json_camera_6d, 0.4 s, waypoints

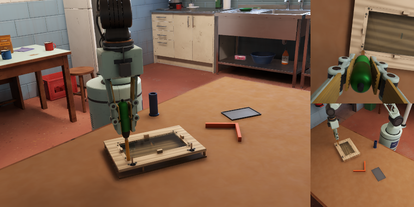R -95 66 1016, 4 94 34, 93 -16 32, 31. Base. Camera 574, -5 -94 -35
{"arm": {"position": [-0.095, 0.066, 1.016], "rotation": [-0.353, -0.305, 0.885, 0.935, -0.160, 0.318], "gripper": 0.031}, "base": [0.000, 0.000, 0.000]}

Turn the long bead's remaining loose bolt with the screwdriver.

{"arm": {"position": [-0.094, 0.062, 1.016], "rotation": [-0.353, -0.311, 0.882, 0.934, -0.163, 0.317], "gripper": 0.020}, "base": [0.000, 0.000, 0.000]}
